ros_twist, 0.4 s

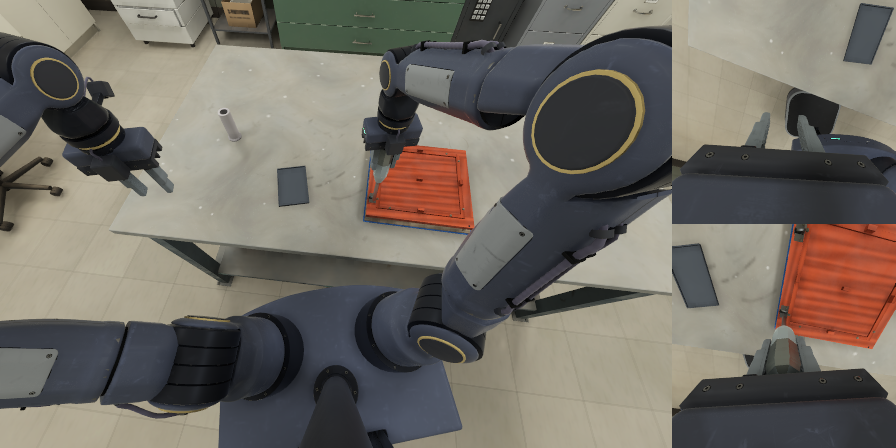R 419 -184 210, 1 0 -100, -2 -100 0, 34. L 373 291 281, 0 0 -100, 0 -100 0, 39. Base. Camera 35 -9 686, 45 -7 -89, -16 -99 0

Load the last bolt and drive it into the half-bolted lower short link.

right_twist: {linear: {x: 0.004, y: 0.002, z: -0.002}, angular: {x: 0.00, y: 0.00, z: 0.00}}
right_gripper: {position: 0.001}
left_twist: {linear: {x: 0.000, y: 0.000, z: 0.000}, angular: {x: 0.00, y: 0.00, z: 0.00}}
left_gripper: {position: 0.039}
cmd_vel: {linear: {x: 0.000, y: 0.000}, angular: {z: 0.000}}
